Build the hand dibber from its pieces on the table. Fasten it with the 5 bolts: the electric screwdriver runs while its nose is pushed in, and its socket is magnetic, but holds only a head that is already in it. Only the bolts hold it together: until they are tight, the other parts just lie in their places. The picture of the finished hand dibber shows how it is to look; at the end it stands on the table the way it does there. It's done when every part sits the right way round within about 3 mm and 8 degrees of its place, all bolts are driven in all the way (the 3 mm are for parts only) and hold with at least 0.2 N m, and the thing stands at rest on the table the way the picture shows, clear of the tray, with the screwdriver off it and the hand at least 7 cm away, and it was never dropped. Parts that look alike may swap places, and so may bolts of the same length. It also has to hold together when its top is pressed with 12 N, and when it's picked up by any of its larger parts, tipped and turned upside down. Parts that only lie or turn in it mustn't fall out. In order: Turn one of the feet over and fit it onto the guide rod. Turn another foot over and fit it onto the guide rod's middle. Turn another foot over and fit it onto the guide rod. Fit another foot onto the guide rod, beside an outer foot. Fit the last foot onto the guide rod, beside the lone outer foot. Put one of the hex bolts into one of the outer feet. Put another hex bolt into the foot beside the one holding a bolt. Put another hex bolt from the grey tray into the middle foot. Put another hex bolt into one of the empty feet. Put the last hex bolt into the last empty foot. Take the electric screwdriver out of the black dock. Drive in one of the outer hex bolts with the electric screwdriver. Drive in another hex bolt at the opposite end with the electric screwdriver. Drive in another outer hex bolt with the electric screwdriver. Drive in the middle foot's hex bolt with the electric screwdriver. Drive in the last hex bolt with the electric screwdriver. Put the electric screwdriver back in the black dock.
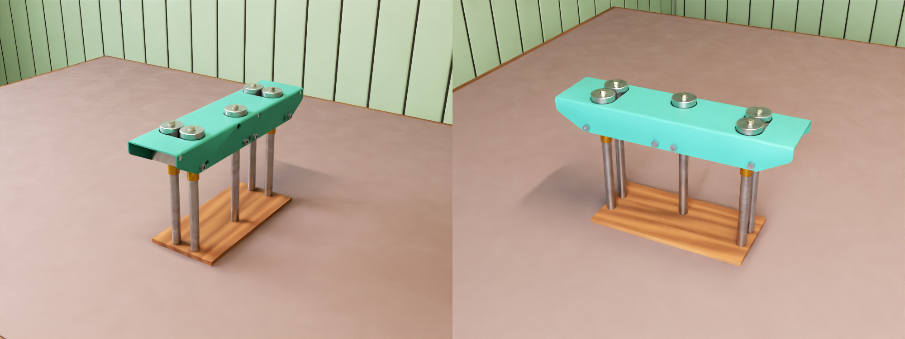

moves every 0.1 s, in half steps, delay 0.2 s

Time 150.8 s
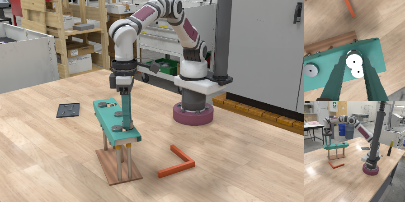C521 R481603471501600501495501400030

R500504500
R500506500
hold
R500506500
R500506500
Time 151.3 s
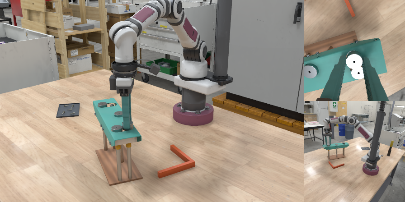C521 R481604471501600501495501400030

R500506500
R500504500
R500504500
R500504500
R500504500
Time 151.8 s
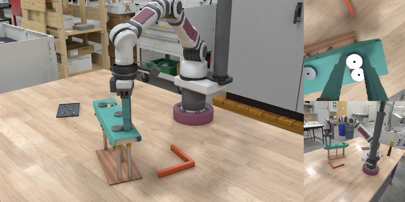C521 R481606471501600501495501400030

R500504500
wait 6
R500502500500500500515
R500502500500500500514
hold
hold
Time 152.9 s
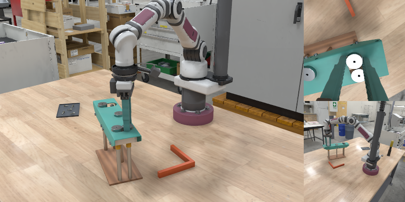C521 R481606471501600501495501400030

hold
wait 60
R500496500
R501482504
R499468517
R497460544500498500500
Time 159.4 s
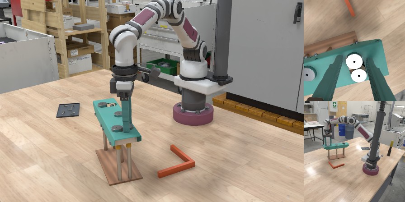C521 R481606471501600501495501400044

R493462569
R493466586
R492470597503498500500
R492476603
R492482606504498499500
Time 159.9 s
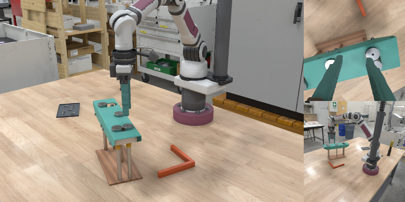C521 R480598481500600500496500400044

R492486606504498499500
R492488606504496499500
R493490604
R493492604
R492496606
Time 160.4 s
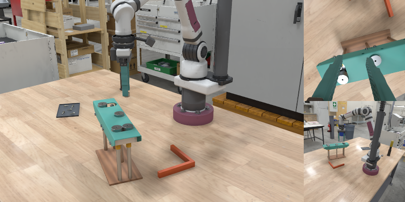C521 R478593510501600500498500400044

R492500606504498499500
R492502606
R492504606503498500500
R492508606503498500500
R492512606
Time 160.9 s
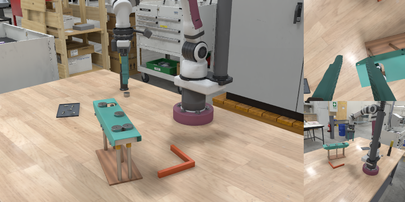C521 R476592537501600500500500400044

R492516606504498499500
R491518604
R491520604
R492522603
R493526604503498500500
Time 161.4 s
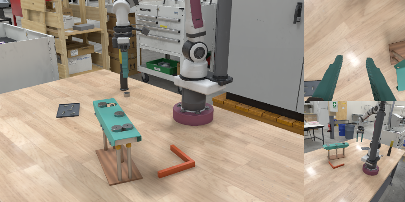C521 R474595563502600500501500400044

R492528603
R491530602
R492532600
R492534600
R492536600504498502500
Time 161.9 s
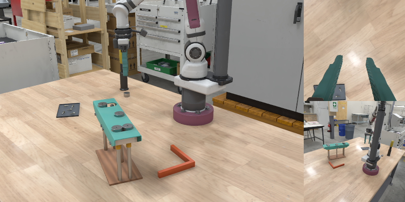C521 R472602589502600499502499400044

R492540600
R494542599
R492544597503500500500
R492546595
R492548595
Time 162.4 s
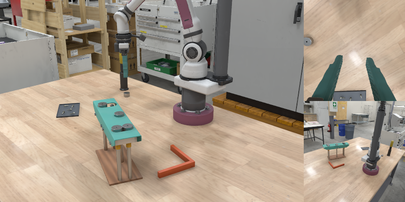C521 R470612614502600499503499400044

R494550593
R494554593
R492556589
R493560578
R495558562503498503500
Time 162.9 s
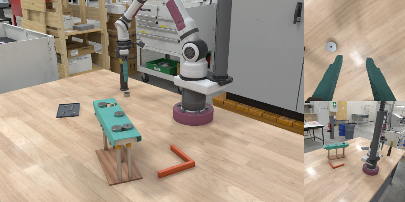C521 R469624638502600499503498400044

R497550538
R498536515
R498518504
R500506503
hold
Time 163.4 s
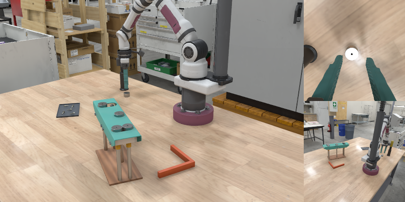C521 R468637650501600499504499400044

hold
hold
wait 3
R500506500
R499516501
R498526504
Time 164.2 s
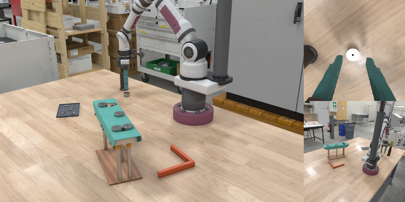C521 R467638651501600500504500400044

R498532504
R498532504
R500526503
R501518501
hold
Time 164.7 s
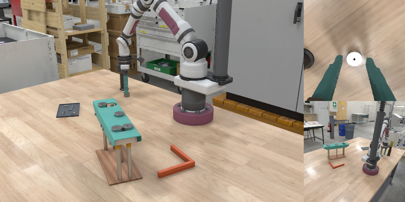C521 R467645652501600499504499400044

hold
R500500500500500500460
R500500500500500500460
R500500500500500500460
R500500500500500500467
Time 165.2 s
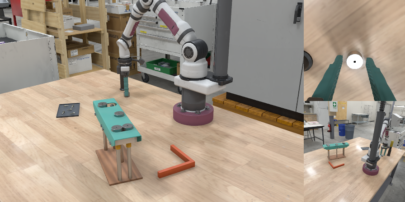C521 R467647652501600499504499400040

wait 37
R500498500
R500484497
R500466492
R499446476
R500434459
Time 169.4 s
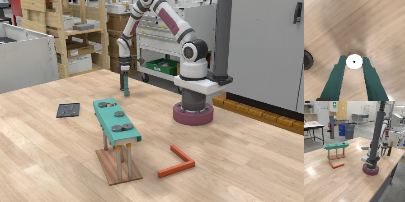C521 R467645651501600500504500400030

R501430439
R500430426
R500432418499498499500
R499436416
R499438414
